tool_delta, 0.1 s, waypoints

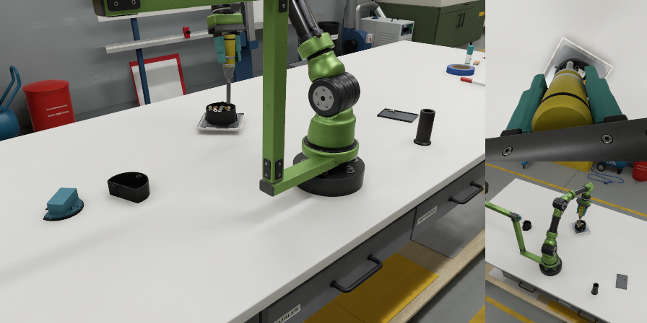R -42 288 1267, 11 95 -28, -83 -7 -56, 42. Camera 1269, -1 44 90, 100 2 0

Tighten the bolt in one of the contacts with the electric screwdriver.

R500499502501500500490
